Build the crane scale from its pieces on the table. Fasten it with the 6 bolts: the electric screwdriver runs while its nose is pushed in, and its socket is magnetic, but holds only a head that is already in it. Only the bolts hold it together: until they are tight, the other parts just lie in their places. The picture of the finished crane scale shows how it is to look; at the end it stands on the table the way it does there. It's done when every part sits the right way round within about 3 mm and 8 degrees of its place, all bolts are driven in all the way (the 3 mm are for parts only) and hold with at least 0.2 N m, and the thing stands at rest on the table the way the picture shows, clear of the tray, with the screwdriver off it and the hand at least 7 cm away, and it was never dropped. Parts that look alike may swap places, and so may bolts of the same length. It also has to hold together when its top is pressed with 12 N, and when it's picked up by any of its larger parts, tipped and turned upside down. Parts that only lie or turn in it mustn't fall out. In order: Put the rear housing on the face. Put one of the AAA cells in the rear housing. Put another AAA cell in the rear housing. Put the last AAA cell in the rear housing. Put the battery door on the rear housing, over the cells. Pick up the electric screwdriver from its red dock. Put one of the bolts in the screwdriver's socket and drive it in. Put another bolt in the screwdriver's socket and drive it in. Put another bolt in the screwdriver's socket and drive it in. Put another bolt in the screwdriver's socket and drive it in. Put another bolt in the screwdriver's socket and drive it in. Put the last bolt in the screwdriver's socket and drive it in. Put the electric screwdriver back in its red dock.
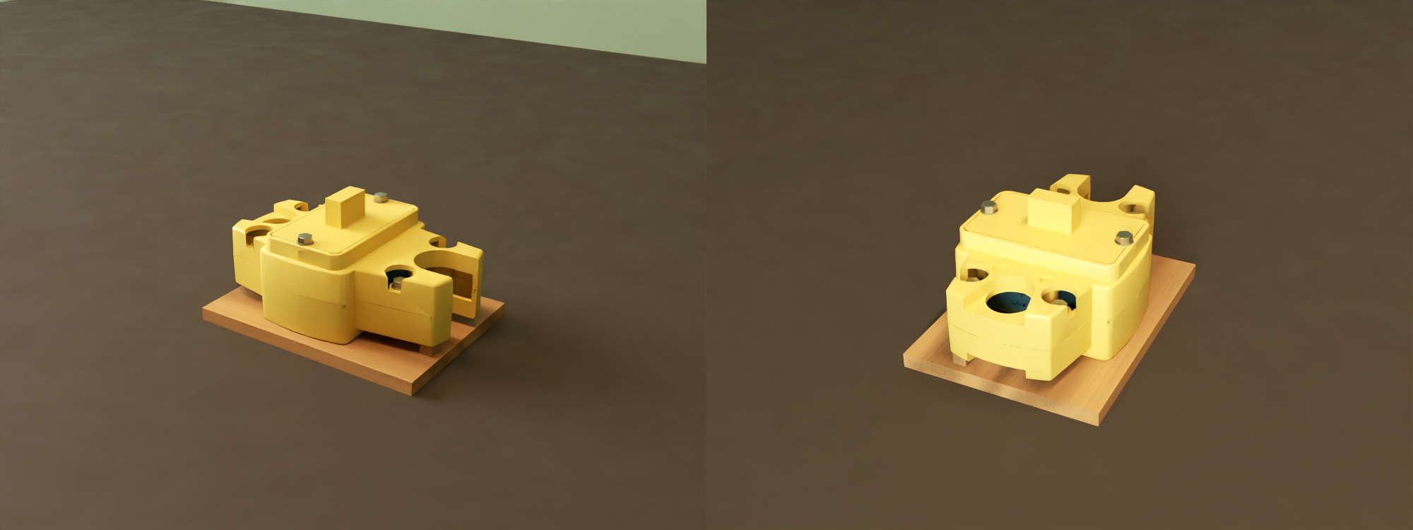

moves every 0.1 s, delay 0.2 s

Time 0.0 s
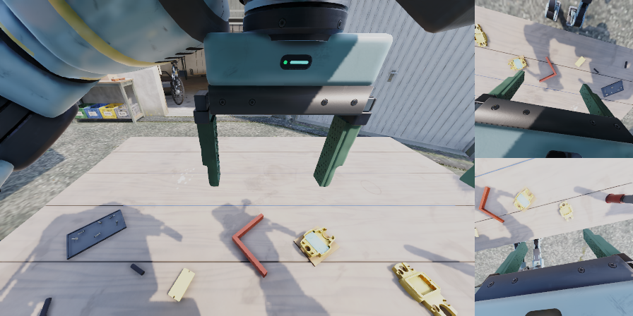C535 R595539292500600500600500501110e630499225 L509532286500600500400500499110e441513289

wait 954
R500496500 L500496500
R500488499e498487497 L500488499e500488498
R500479499501500500500e498476496 L500479498501500500500e499478496
R500474499e498470496 L500474499e499473496
R500473499e497468497 L500473500e499472496
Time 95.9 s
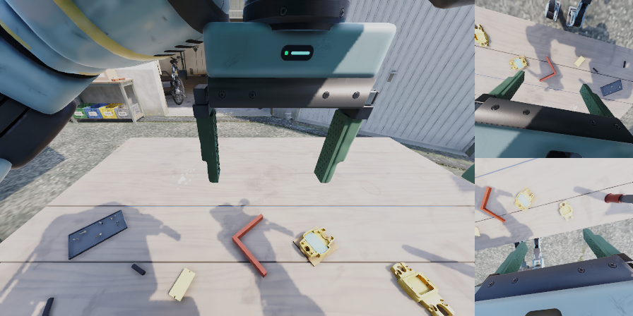C535 R595538293500600501600500501110e629498225 L509531287500600501400500499110e441512289

R500473500e498467498 L500473500e499472496
R500477501e500470499 L500477501e499476497
R500483501e501476501 L500483501e499482499
R500493501499500500500 L500493501499500500500
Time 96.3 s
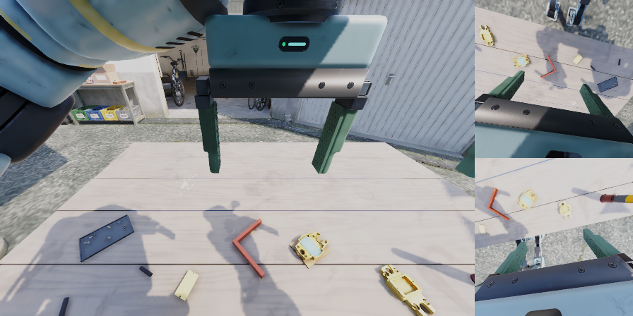C535 R595537296500600501600500501110e627496227 L509530290500600501400500499110e441511290

R500500501 L500500502
hold
R500498500
hold
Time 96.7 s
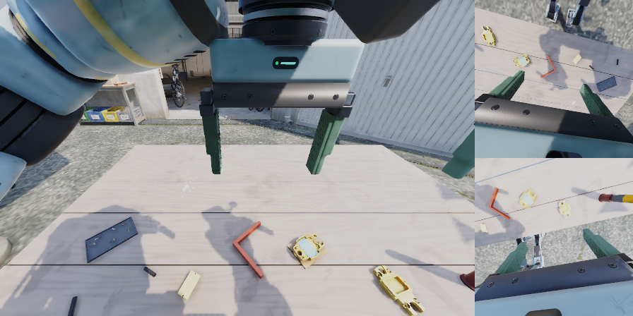C535 R595539298500600500600500501110e627497229 L509532292500600500400500499110e441513291

hold
hold
B500499500
B500494500
B500488500
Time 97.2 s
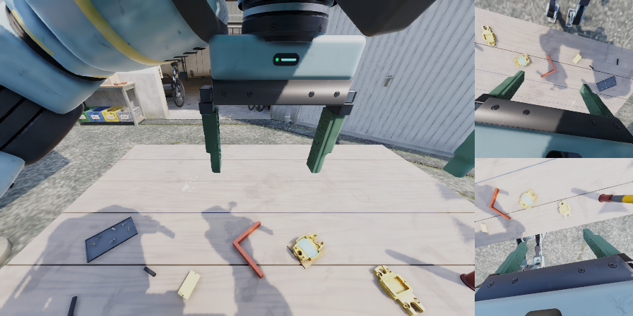C535 R595539298500600500600500501110e627497229 L509532292500600500400500499110e441513291

B500481500
B500475500
B500470500
B500468500
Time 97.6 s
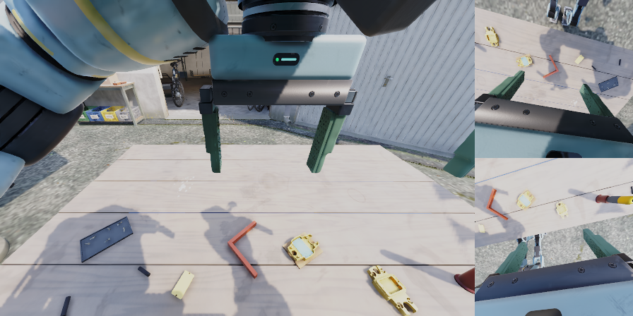C535 R595539298500600500600500501110e628497229 L509532292500600500400500499110e441513291

B500467500
B500467500
B500468499
B500471499
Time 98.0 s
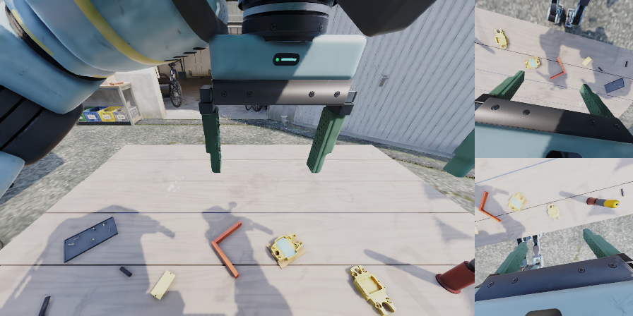C535 R595539298500600500600500501110e627497229 L509532292500600500400500499110e441513291

B500476500
B500481500
B500487500
B500494500
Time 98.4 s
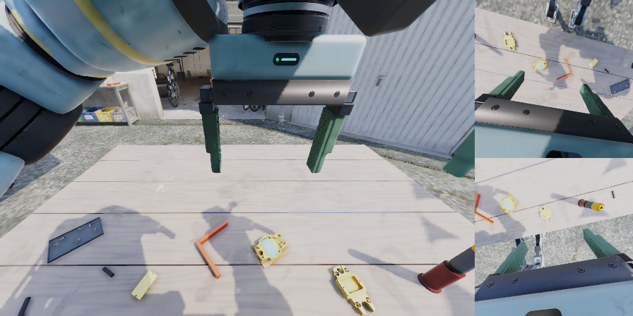C535 R595539298500600500600500501110e627497229 L509532292500600500400500499110e440513291

hold
hold
hold
hold
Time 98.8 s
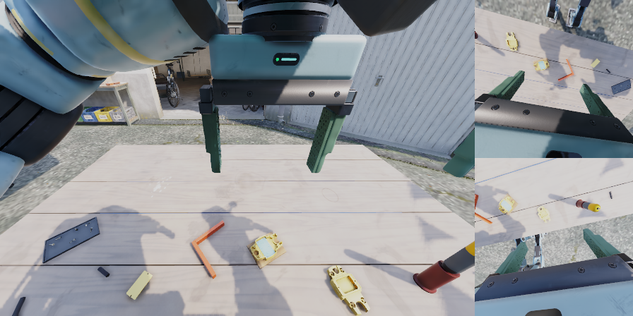C535 R595539298500600500600500501110e628497229 L509532292500600500400500499110e441513291

hold
hold
hold
hold
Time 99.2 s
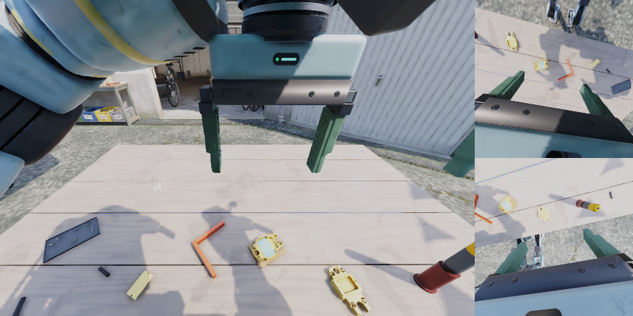C535 R595539298500600500600500501110e627497229 L509532292500600500400500499110e441513291

hold
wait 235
R502501499
R505502498500501500500
R508503497500503500500
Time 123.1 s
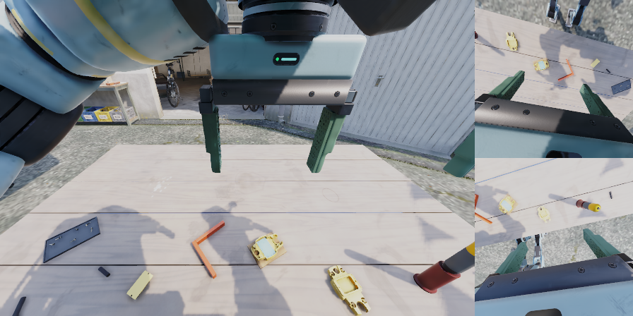C535 R595539298500600500600500501110e628497229 L509532292500600500400500499110e441513291

R512504495500504501500e505505491
R516507493501504501500
R518509492501505501500e510511487
R520512491500506501500
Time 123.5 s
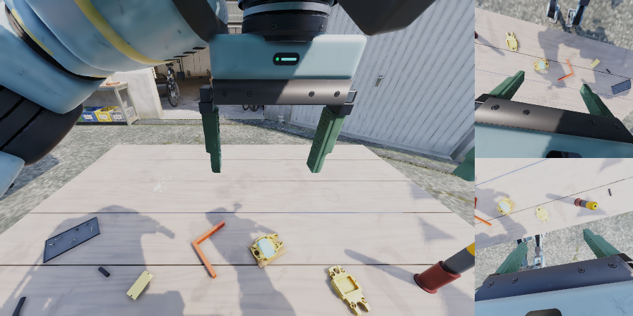C535 R600541296499600501600501496110e631500225 L509532292500600500400500499110e441513291

R521515489500506502500e512516485
R520518488500506502500
R519520489500506502500e513522486
R516524489499505503500
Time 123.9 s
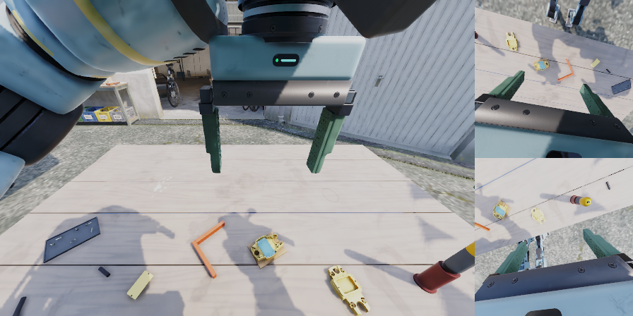C535 R609547291497600502599504486110e636508219 L509532292500600500400500499110e441513291

R513527490499504504500
R509530492498503504500
R504531493498502504500
R498532495498500504500e509530498
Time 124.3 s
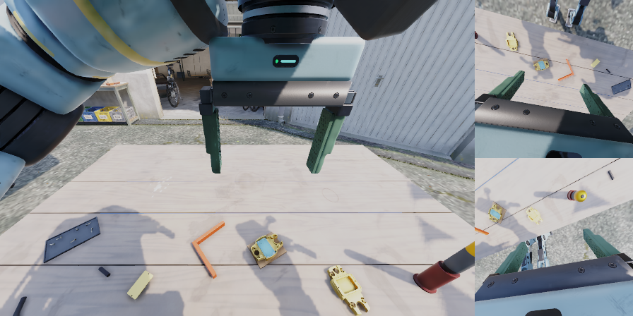C535 R615559287491600500598509480110e642521215 L509532292500600500400500499110e441513292

R493532498499498503500e509534504
R489533501499497503500e508535509
R484530503499496503500e506533513
R479528505499494502500e504531518
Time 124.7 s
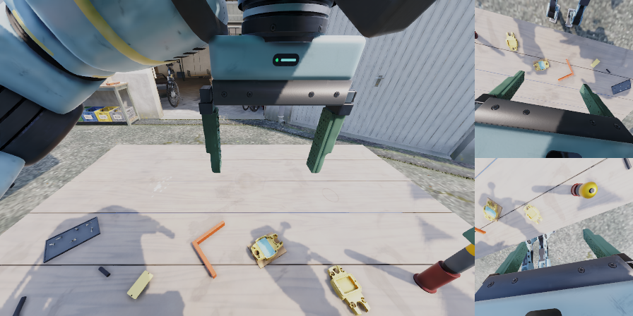C535 R612574286485599498597514481110e646535216 L509532292500600500400500499110e441513292

R476525507499493501500
R474523507500492500500
R473519507501491499500
R472516508501490498500e497519527
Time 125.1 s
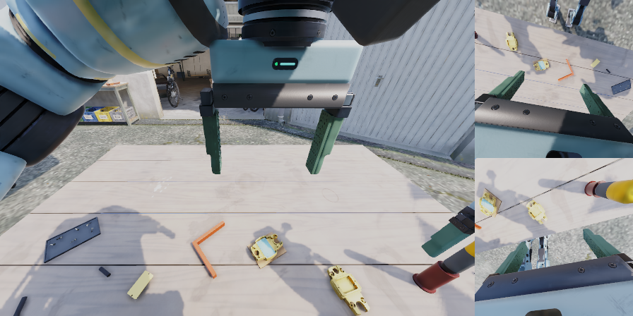C535 R602585289484599496598516491110e647547224 L509533292500600500400500499110e441513292

R473513508501490497500e495513528
R474510507502491497500e495508527
R476508506502491497500e495506525
R477503505502491496500
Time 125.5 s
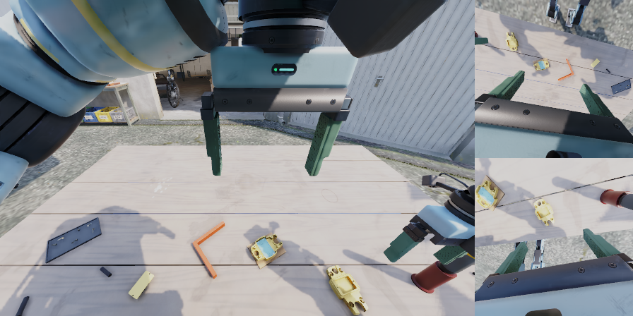C535 R591592292488599495599512506110e645553236 L509533292500600500400500499110e441513291

R480501505503492496500e493498522
R483504503502492496500
R486502503502493496500e494496516
R489503502502495496500
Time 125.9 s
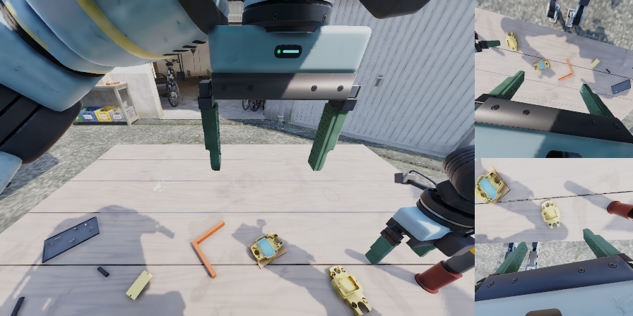C535 R582592293495600498598505519110e642553246 L509531291500600500400500499110e441512291

R492501502502496497500e496496510
R494502501501497498500
R496500501501498499500
hold
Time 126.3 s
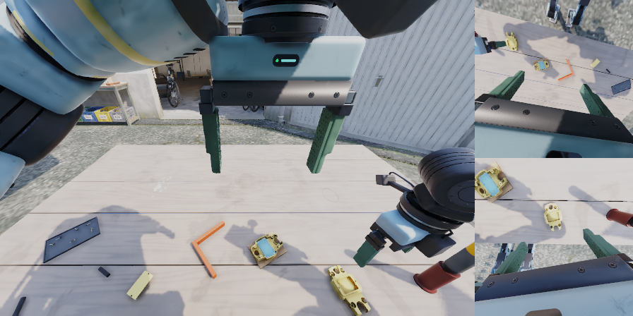C535 R578593294500600500597500526110e640552251 L509532292500600500400500499110e441513291

hold
hold
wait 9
R499502500 L498501500
R499507500 L494504501500501500500e492499500
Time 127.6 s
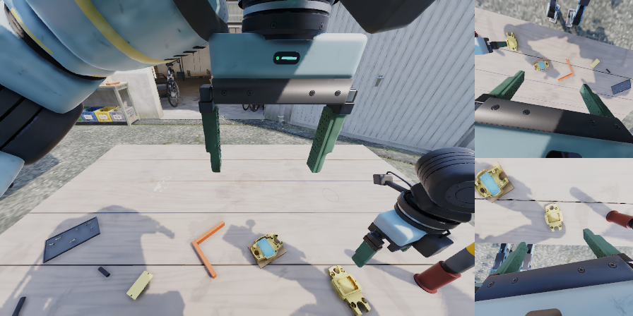C535 R577593294500600500596500526110e640553251 L509532292500600500400500499110e441513291

R500515500500500500491 L488510502500502500495e482499500
R500527500 L478517502500502500500e469498498
R500539500500500500484 L469523503500503500496e458497495
R500546500 L462527503500504500500e451496491
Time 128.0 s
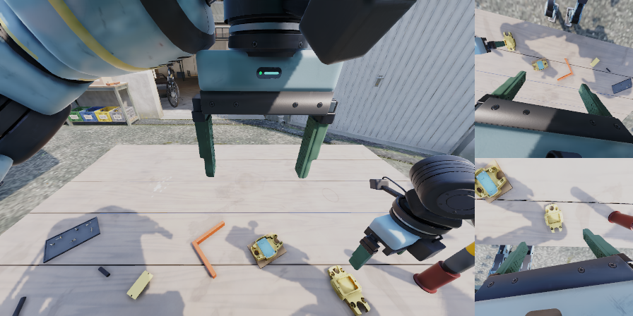C535 R577600295500600500597500526101e640555251 L503536292500600500400500502105e433512291

R500548500500500500493 L459530504500505500495e450499489
R499544500 L459531504499505500500
R499537500 L459531505499504500496
R500525500 L460532505500504500500e459523493
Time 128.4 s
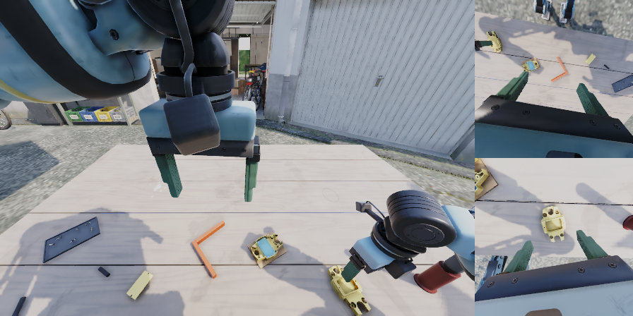C535 R577620295500600500596500526086e640561250 L486549294500600500400500509096e412514288

R500514500 L461532504500505500496
L460532503500505500500
R500501500500499500503 L460532503500504501495
L461532504500504501500
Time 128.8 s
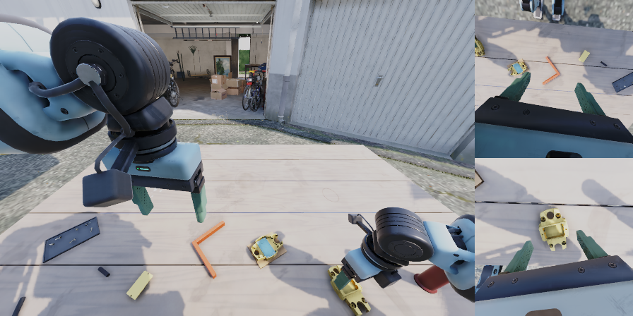C535 R577628294500600500596500526086e639563250 L468563295500600500401500516088e394525283

R500500500500500500495 L461532504500505500496e465522478
L461532504500505500500
L460533504500504500496
L460534504500504500500
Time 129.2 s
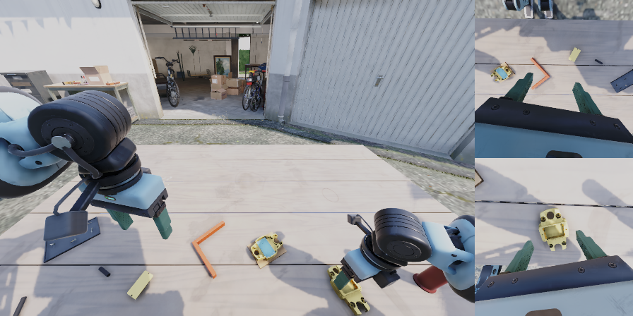C535 R577629295500600500596500527084e639564250 L451579297500600500403500523079e379537274

L460532504500505501495
L460533503500505501500
L461533503500504500496
L461533503500504500500
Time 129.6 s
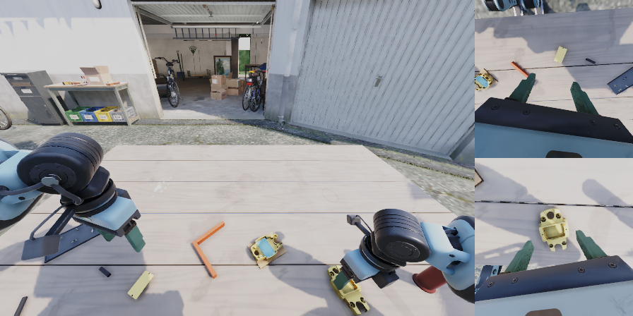C535 R577629295500600500596500527084e639564250 L434594299500600500404500529070e367546261

L461534504501504500496
L462535504501504500500
L464535504500504501496
L465536504500504501500
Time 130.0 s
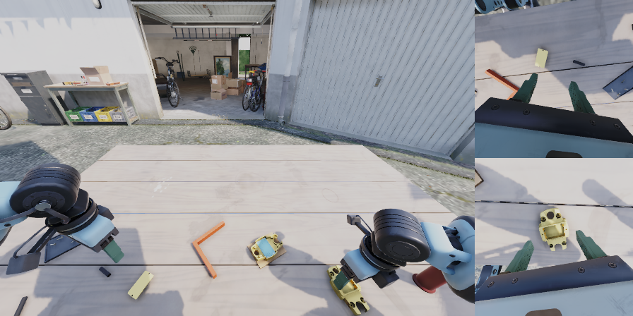C535 R577629295500600500596500527084e639564250 L417609300500600500406500535062e360552248

L466536503500504500497
L471533502501503500500
L477529501501502500500
L487521501500502500500
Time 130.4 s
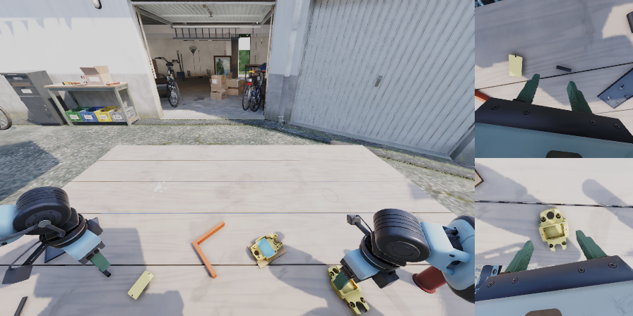C535 R577629295500600500596500527084e639564250 L402624301500600500409500541055e358555240

L495513501
hold
hold
hold
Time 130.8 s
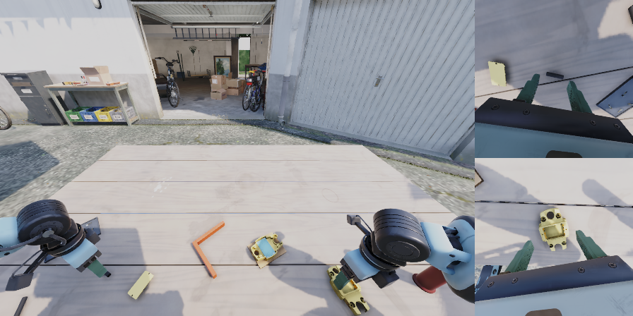C535 R577629295500600500596500527084e639564250 L399631302500600499409500542055e358556240

L500500500
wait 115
R500505500
R500511501
R501518501
R501522500
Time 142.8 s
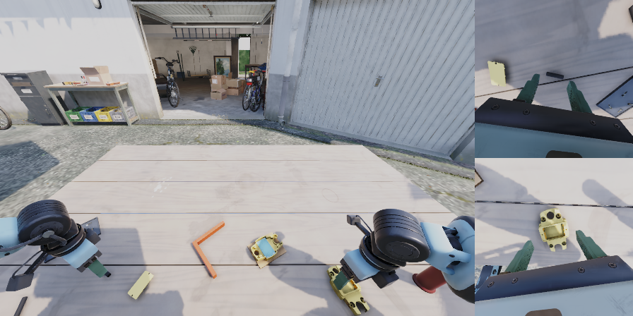C535 R577630295500600500596500527084e639565250 L399631302500600500409500542055e358556240

R501520499
R500516500
R500511500
R499508500
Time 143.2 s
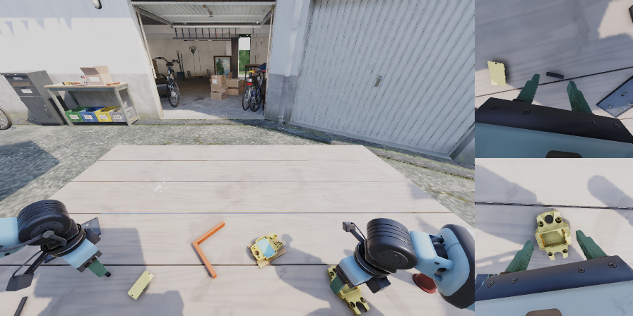C535 R578639295500600500596500527084e638568250 L399631302500600500409500542055e358556240

R500505500
R500502500
hold
R500500500500500500466
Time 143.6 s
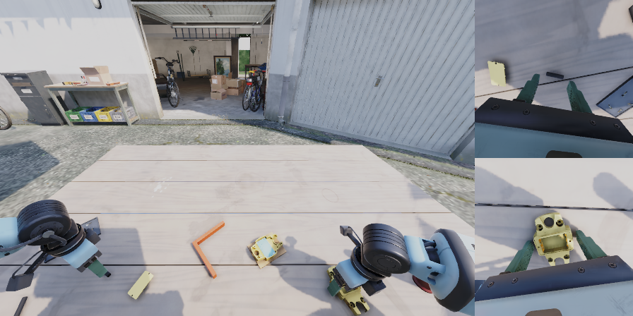C535 R577642295500600500596500527084e638569251 L399631302500600500409500542055e358556240

hold
hold
hold
hold
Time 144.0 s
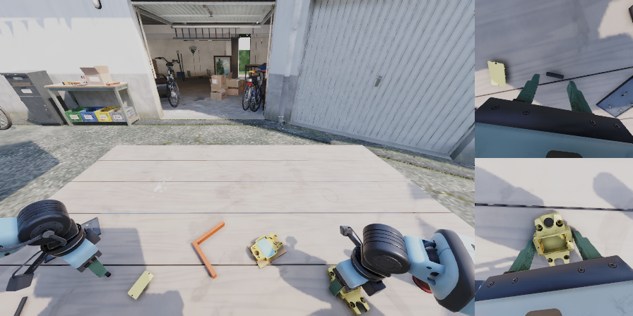C535 R577642295500600500596500527069e638569251 L399631302500600500409500542055e358556240

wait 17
R500498500
R500494500
R499488501
R496479502500496500500
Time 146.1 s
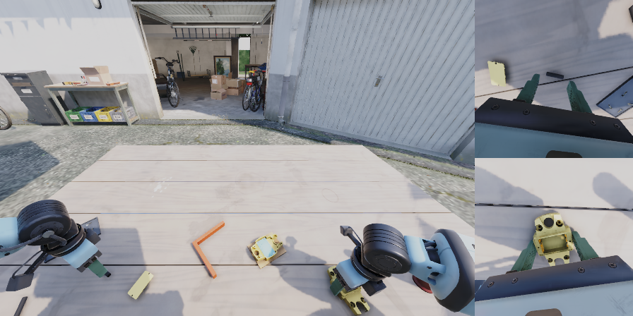C535 R577641295500600500596500527068e638568250 L399631302500600500409500542055e358556240

R491472503500491500500e499491509
R483471506500482500500 Le500497501
R475473509500474500500
R470478512500468500500
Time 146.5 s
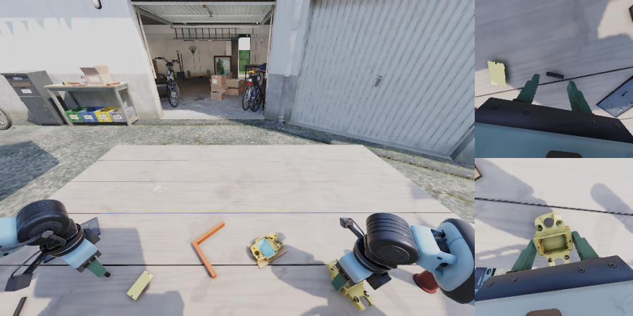C535 R573630296500600500591500541068e637564254 L399630301500600499409500542055e357555240

R467485512499465500500
R466487513500464500500
R466491513501464500500
R467495512500465500500
